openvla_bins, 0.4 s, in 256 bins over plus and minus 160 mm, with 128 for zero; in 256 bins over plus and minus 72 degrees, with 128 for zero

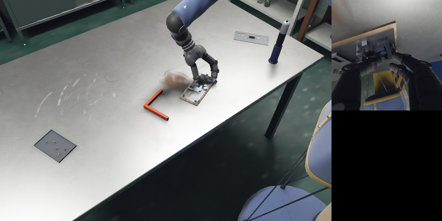R 215 -159 1404, 58 72 38, 69 -68 23, 21, tips 0 -23 176, 15 25 178, -15 16 175. Base. Camera 997, 0 -65 -76

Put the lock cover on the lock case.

128 117 115 128 128 128 44 128 129 128 128 128 129 128 132 130 128 128 128
